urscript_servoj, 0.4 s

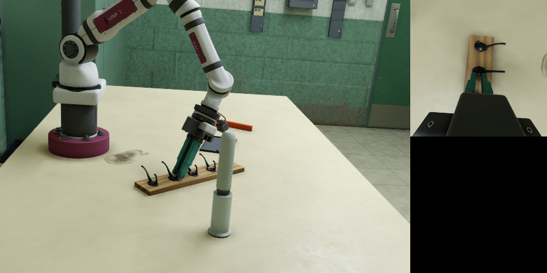R joints 21 47 104 -46 58 132, 285 -212 789, -37 -27 -89, -59 81 0, 11. Camera 238 -1351 1252, 9 95 -31, 99 -7 8
servoj([0.3728, 0.8167, 1.8114, -0.8017, 1.0064, 2.2963])
rq_move(219)

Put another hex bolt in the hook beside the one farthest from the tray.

servoj([0.3344, 0.7442, 1.7636, -0.7375, 1.1162, 2.1119])
